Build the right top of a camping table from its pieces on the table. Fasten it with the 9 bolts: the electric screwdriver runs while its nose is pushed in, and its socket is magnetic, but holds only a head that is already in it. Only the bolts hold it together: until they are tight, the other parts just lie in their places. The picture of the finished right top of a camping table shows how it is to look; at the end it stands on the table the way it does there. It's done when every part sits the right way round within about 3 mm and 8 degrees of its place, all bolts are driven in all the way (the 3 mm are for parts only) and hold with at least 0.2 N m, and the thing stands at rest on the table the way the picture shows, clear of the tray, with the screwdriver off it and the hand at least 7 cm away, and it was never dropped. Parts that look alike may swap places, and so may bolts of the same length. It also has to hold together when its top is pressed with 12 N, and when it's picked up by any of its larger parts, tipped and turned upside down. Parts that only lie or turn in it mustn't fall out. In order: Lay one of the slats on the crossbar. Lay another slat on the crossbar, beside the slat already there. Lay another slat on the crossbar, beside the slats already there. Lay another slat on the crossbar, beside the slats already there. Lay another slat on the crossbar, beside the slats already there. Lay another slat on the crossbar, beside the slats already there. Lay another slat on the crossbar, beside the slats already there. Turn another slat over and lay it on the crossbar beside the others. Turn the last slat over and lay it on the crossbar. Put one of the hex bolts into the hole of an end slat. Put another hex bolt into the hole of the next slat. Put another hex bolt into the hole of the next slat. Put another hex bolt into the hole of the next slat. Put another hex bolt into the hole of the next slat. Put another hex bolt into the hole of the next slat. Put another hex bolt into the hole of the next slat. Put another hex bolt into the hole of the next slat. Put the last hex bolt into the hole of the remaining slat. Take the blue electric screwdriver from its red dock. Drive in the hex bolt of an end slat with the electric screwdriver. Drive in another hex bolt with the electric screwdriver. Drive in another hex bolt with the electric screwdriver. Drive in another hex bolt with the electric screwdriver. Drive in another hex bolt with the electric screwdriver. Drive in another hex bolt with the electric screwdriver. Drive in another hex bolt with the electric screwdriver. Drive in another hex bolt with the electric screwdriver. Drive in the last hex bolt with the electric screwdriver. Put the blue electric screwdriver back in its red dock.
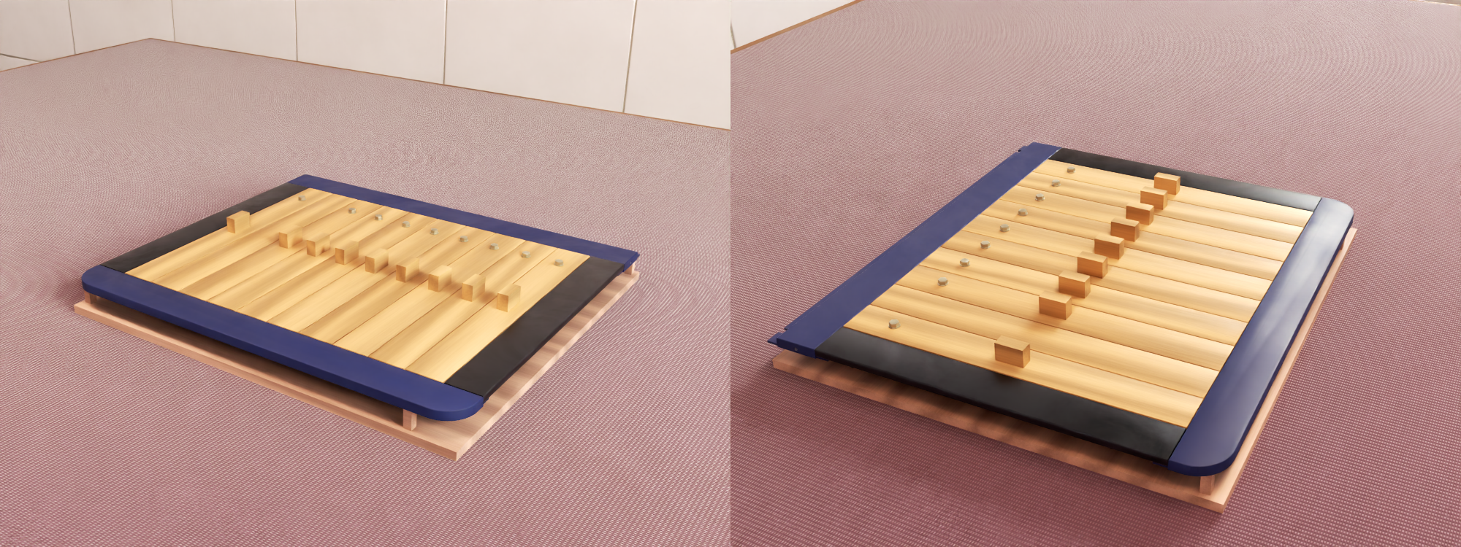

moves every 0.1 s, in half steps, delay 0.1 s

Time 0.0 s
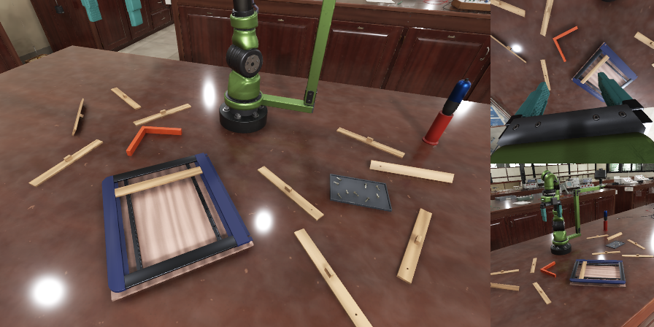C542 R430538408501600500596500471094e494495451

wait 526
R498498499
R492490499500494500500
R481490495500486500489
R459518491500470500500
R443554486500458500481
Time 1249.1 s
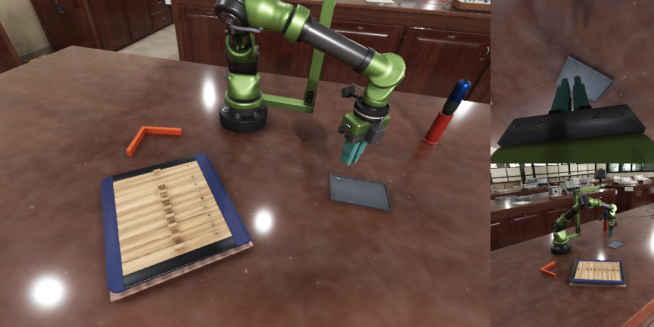C542 R567608375498600503591501541011e496525394

R505550498
R500526500
hold
R500502500
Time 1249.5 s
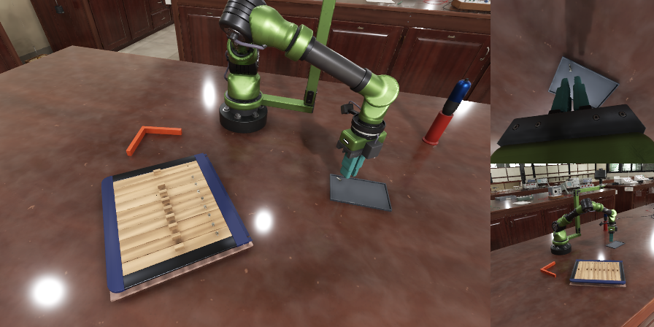C542 R568617375499600500592500539011e499530390

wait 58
R500502500
R499514502
R498530506
R498538506
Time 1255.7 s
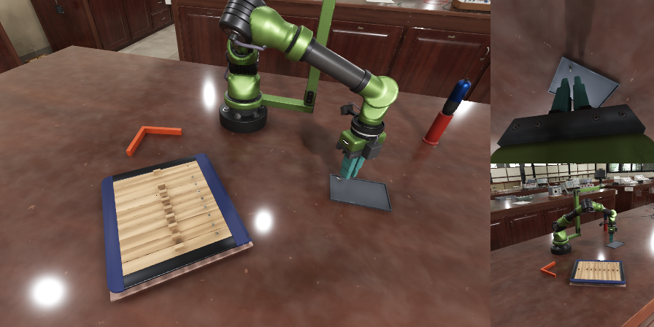C542 R568618375499600500592501539011e499531390

R499538504e501522485
R501528503498498499500
R500516500
hold
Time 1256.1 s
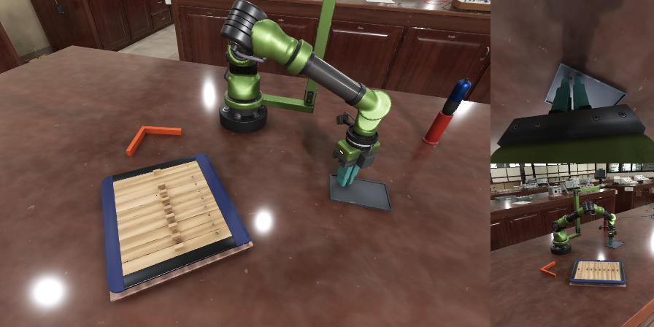C542 R568625376499600500592500539011e499534387

R498502499
R500502500
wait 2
R500500500500500500489
hold
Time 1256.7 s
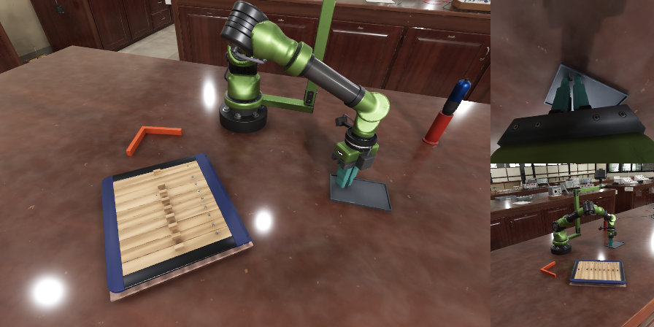C542 R568626376499600500592501539011e499535387

hold
hold
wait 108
R501498498
R499490497500506500500
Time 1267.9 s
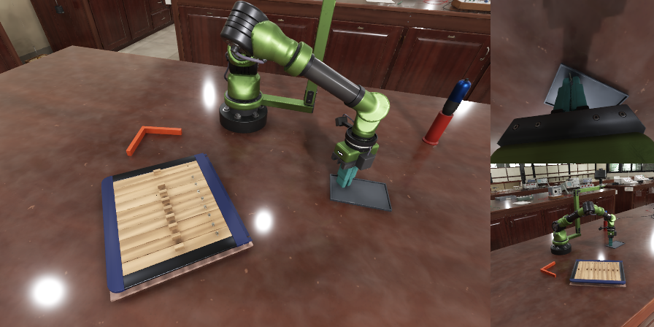C542 R568626376499600500592501539006e499535387

R499480497500514500500
R495484496500524500500
R494494493500532500500
R494500493500536500500
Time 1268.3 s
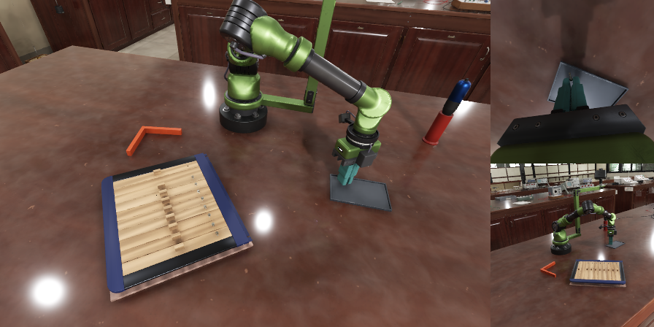C542 R568623375499600500595501530006e499533388

R494502493500536500500
R494502493500534500500e494504498
R496502494500532500500
R497508497500524500500
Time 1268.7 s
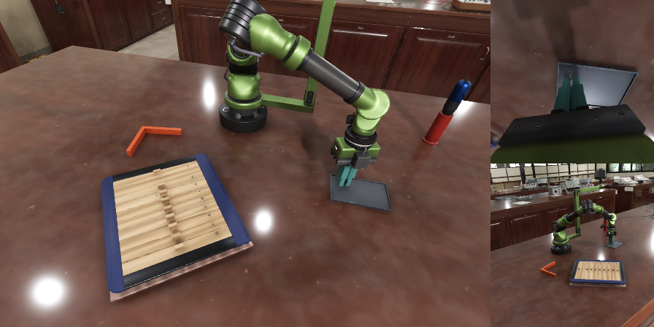C542 R566623374499600500600501505006e498533389

R498516499500514500500
R500514500500506500500
R500506500500502500514
R500502500500500500505
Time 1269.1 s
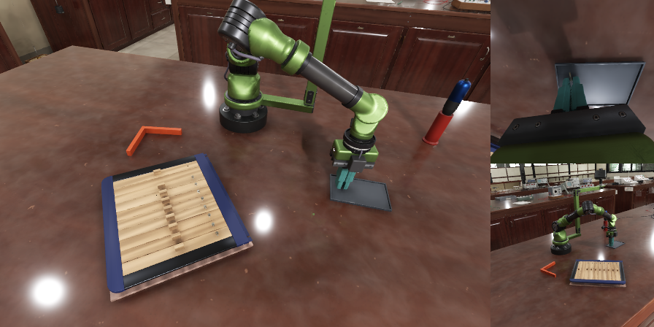C542 R566626373499600500600501492006e498534388

hold
hold
hold
hold
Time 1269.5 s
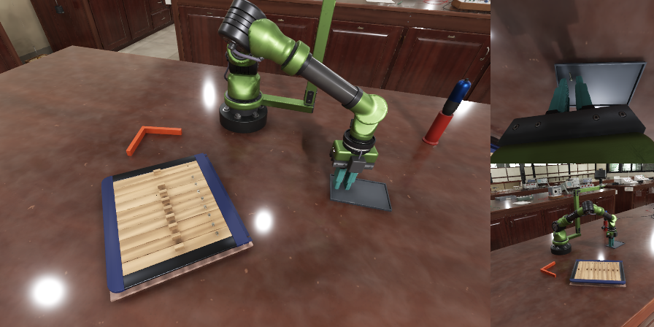C542 R566626373499600500600501492020e498534388

hold
hold
R500498500
R500486500500494500500
R502474501500482500500
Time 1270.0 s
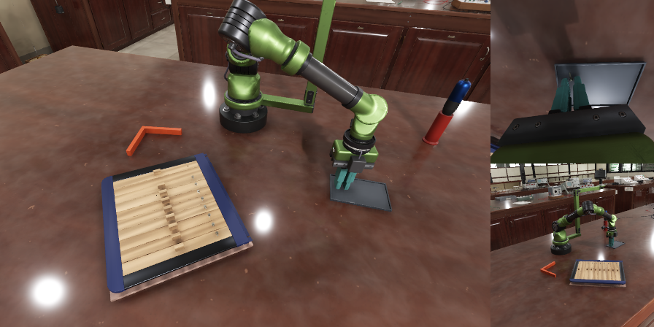C542 R566626373499600500600501493011e498534388

R501478503500464500500
R500490504500448500500
R499496504500438500500e492506497
R499496504500434500500
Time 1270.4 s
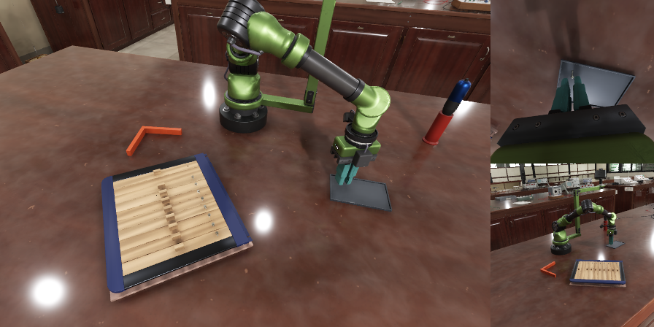C542 R566622374499600500598501522011e498532389

R499496504500432500500
R500496504500432500500
R500496504502432501500
R500496504502432501500e497506497
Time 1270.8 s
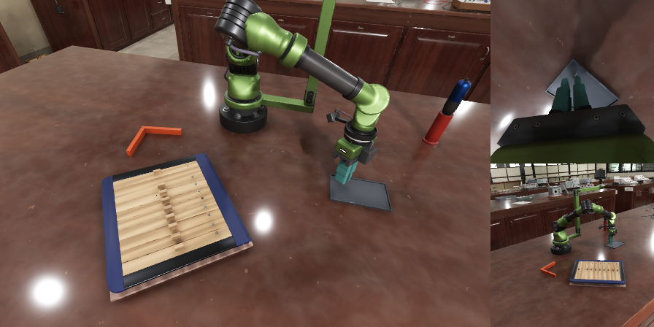C542 R566621375499600500571500570011e497532389

R500496504500432500500
R500496504500434500500
R500496504500434500500e496502499
R500496504500432500500
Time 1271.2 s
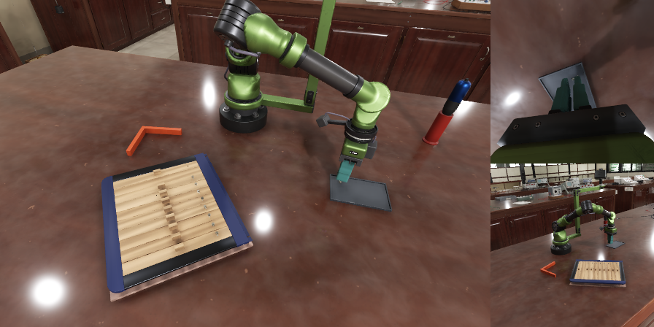C542 R566620376499600500535500594011e496532389

R499498504500432500500
R500496504500432500500
R500496504500432500500e494504498
R500496504500432500500
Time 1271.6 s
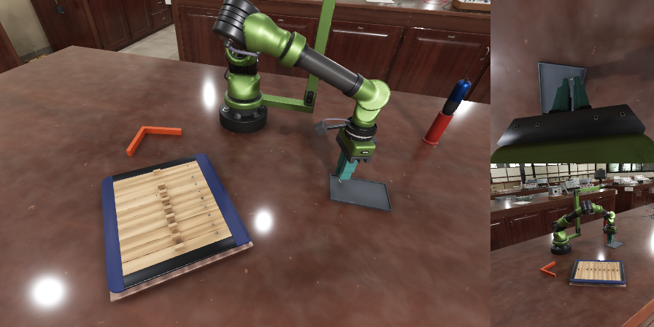C542 R566619376499600500486500599011e496533389

R500498504500434500500
R500496504500434500500
R502494505500432500500e496502499
R502494505500432500500
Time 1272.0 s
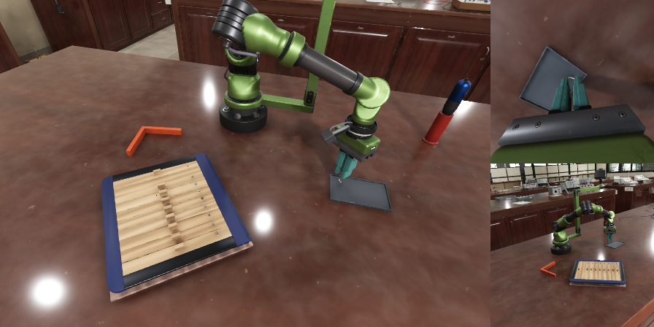C542 R566619377499600500441499580011e495533389

R500496504500432500500
R498496506500434500500
R500496504500434500500e496502499
R500496504500438500500
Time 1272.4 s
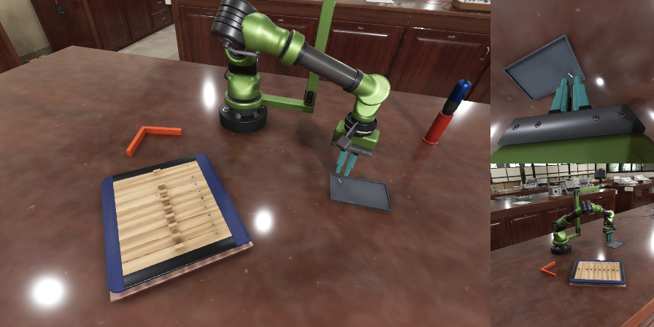C542 R566618379499600500409499542011e495533389

R501496503500448500500
R501498503500462500500
R499498502500480500500
R500500500
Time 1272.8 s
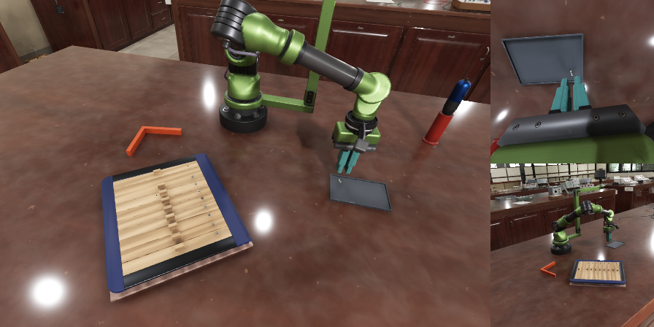C542 R566617379499600500400499510011e495533389

hold
R500500500500500500500
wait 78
R500506494
R499514485500498500500
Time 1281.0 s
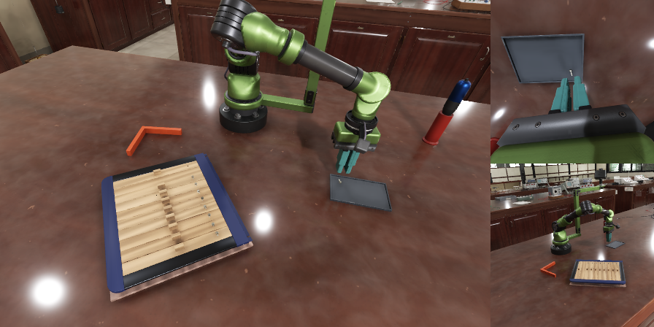C542 R566617379499600500400499508011e494533389

R498522476500496500500
R499526474500494500500
R499526478e500524487
R499524487
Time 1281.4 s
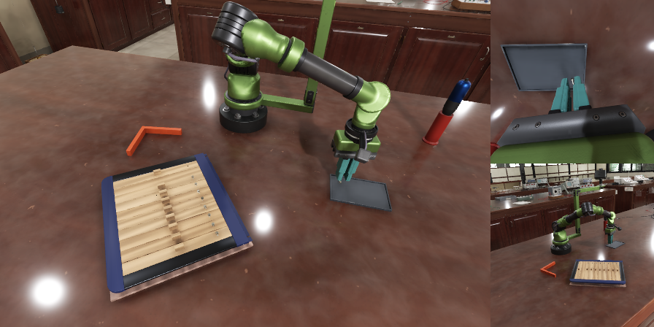C542 R566621375499600500400499506011e495535387

R500520494
R501514498
R500508500
hold
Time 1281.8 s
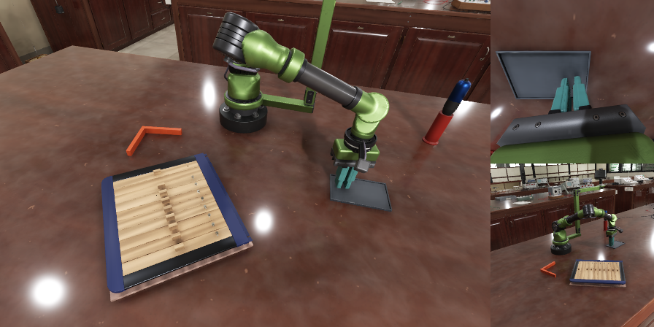C542 R566625373499600500400499505011e496539385

R500502500
hold
R500502500500500500489
hold
hold
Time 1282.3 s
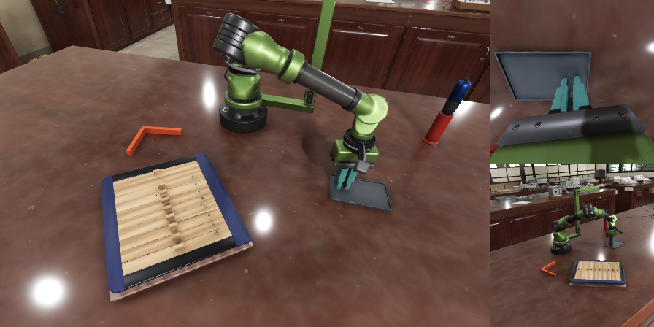C542 R566626373499600500400499505011e496539385

hold
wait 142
R500498500
R500484500
R498464499
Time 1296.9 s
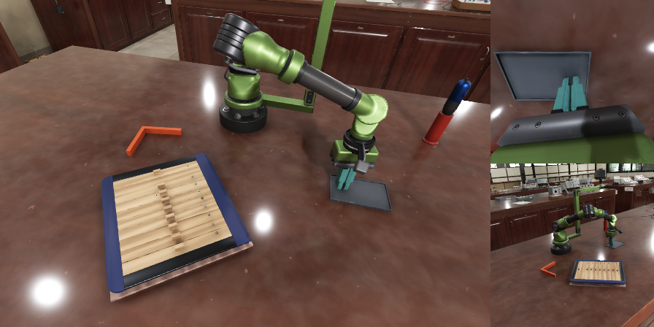C542 R566626373499600500400499505006e496539385

R491440501498502499500
R480420501494508500500e473450533
R454420502482520502500
R427434503473532505500e447430562
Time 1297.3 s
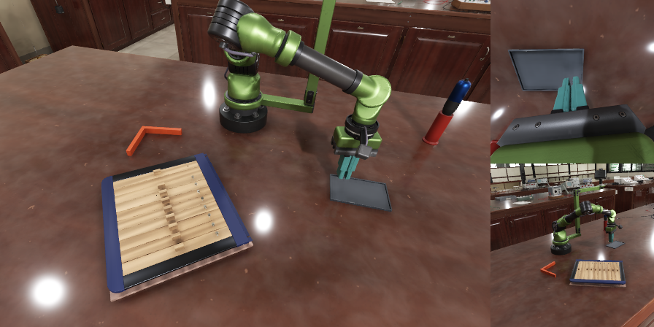C542 R564614373500600498400500508006e492532390

R405456503467540509500
R394472506465544513500
R387482505465546515500e472440577
R383490506465546519500
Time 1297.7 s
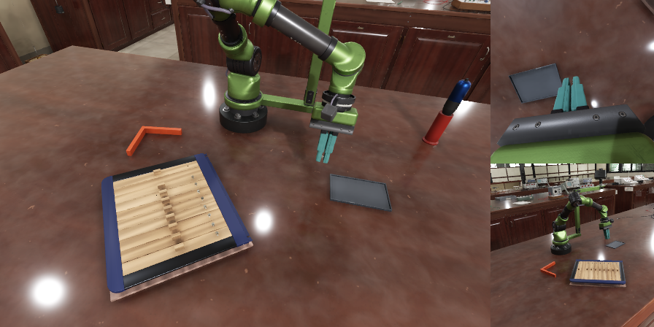C542 R546604374491597476406499534006e482516405

R381494505466548522500e502456565
R380492507468548524500
R380492509469548527500e522470544
R379494511472546530500
